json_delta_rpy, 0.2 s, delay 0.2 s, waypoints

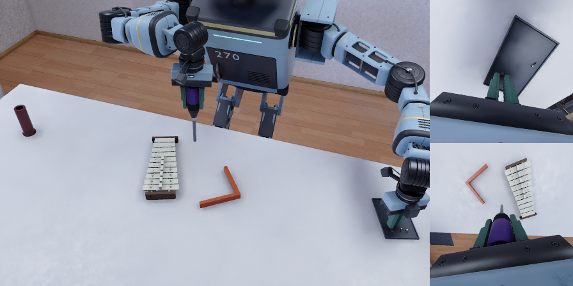R 493 -35 268, 4 1 -100, 26 -96 0, 37. L 534 595 26, 0 0 -100, -52 86 0, 10. Base. Camera 1372 341 965, -70 -25 -67, -33 94 0

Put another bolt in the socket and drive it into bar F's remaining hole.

{"right": {"position": {"x": 0.2, "y": -0.3, "z": 0.6}, "rotation": {"roll": -0.2, "pitch": 0.2, "yaw": 0.1}, "grip": 0.01}, "left": {"position": {"x": -4.6, "y": -1.8, "z": -9.8}, "rotation": {"roll": 0.1, "pitch": -0.1, "yaw": 0.1}}, "base": {"forward": 0.0, "left": 0.5, "turn_left": 0.0}}
